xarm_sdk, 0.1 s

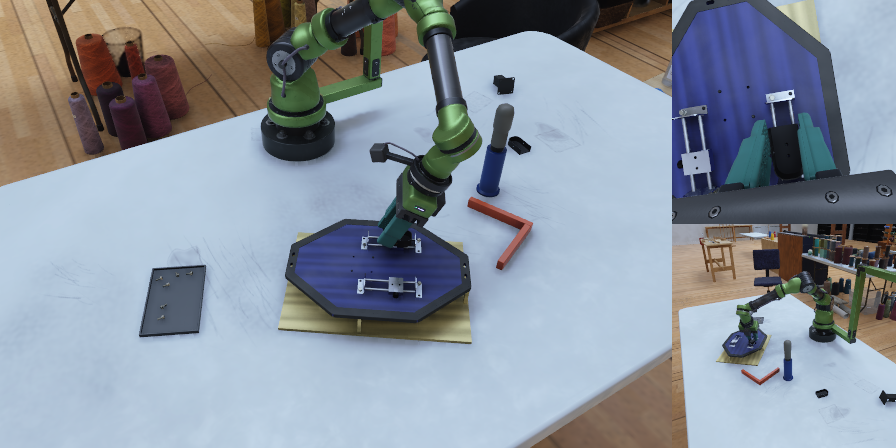R 432 -41 81, -24 -35 -91, -82 57 0, 30. Camera 1015 -469 768, -64 36 -68, 49 87 -1
arm.set_servo_cartesian([431.5, -41.4, 81.0, -179.7, -25.1, -124.7])
arm.set_gripper_position(268)

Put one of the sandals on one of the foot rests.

arm.set_servo_cartesian([431.5, -41.4, 80.0, -179.7, -25.1, -124.7])
arm.set_gripper_position(173)
